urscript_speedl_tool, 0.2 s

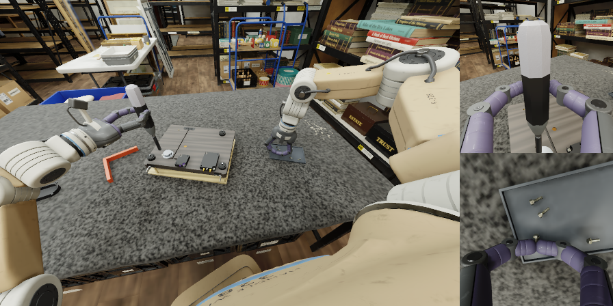R 200 482 462, -5 100 6, 90 7 -44, 0, tips 0 -7 130, 0 6 130. L -261 238 398, 43 6 90, 90 -2 -43, 25, tips 0 21 145, 0 -21 146. Base. Head -29 46. Camera 1249, 0 72 70, 100 0 0

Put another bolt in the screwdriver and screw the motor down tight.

speedl(in_tool([0.012, 0.054, -0.004, -0.26, 0.16, -0.02]), a=5) # right
rq_move(255) # right
set_thumb([0.000, 0.000, 0.000]) # right
set_index([0.000, 0.000, 0.000]) # right
speedl(in_tool([0.000, 0.000, 0.000, 0.00, 0.00, 0.00]), a=5) # left
rq_move(235) # left
set_thumb([0.000, 0.000, 0.000]) # left
set_index([0.000, 0.000, 0.000]) # left
set_base([0.000, 0.000, 0.00])
set_head([0.00, 0.00])
